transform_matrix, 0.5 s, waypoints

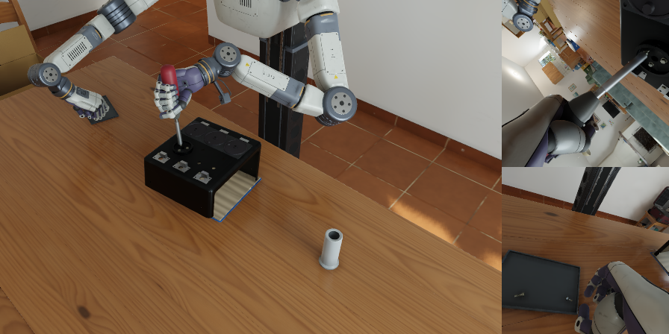R 561 -261 787, -4 -18 -98, -81 58 -7, 4, tips 17 33 107, 18 60 108, 7 43 74, -10 40 66, -21 39 60. L 597 201 1039, 86 50 -6, -48 85 20, 0, tips 36 -65 102, 20 -35 73, 5 -33 72, -8 -29 70, -21 -28 67. Base. Camera 1078 919 1611, -55 -50 -66, -67 74 0
right matrix: -0.582 -0.812 -0.044 0.561 -0.795 0.580 -0.180 -0.261 0.172 -0.070 -0.983 0.787; gripper: 0.004; thumb: 0.017 0.033 0.107; index: 0.018 0.060 0.108; middle: 0.007 0.043 0.074; ring: -0.010 0.040 0.066; little: -0.021 0.039 0.060
left matrix: -0.150 -0.480 0.864 0.597 0.141 0.855 0.500 0.201 -0.979 0.197 -0.061 1.039; gripper: 0.000; thumb: 0.036 -0.065 0.102; index: 0.020 -0.035 0.073; middle: 0.005 -0.033 0.072; ring: -0.008 -0.029 0.070; little: -0.021 -0.028 0.067
base: 0.000 0.000 0.000

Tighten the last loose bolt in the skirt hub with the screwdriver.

right matrix: -0.582 -0.812 -0.044 0.561 -0.795 0.580 -0.180 -0.261 0.171 -0.070 -0.983 0.787; middle: 0.007 0.044 0.074
left matrix: -0.154 -0.480 0.864 0.597 0.139 0.855 0.500 0.200 -0.978 0.197 -0.065 1.040; thumb: 0.033 -0.074 0.096; index: 0.021 -0.042 0.053; middle: 0.006 -0.046 0.059; ring: -0.010 -0.044 0.055; little: -0.022 -0.040 0.045
